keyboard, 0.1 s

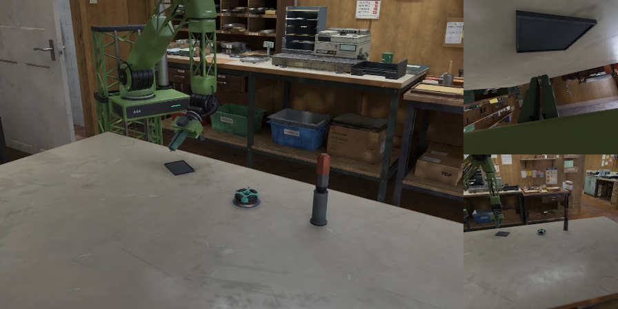R -223 532 1460, -48 57 -66, 81 0 -59, 6. Base. Camera 599, 0 35 94, 100 0 0

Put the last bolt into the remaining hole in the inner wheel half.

> x6 B 17 6 -0.9
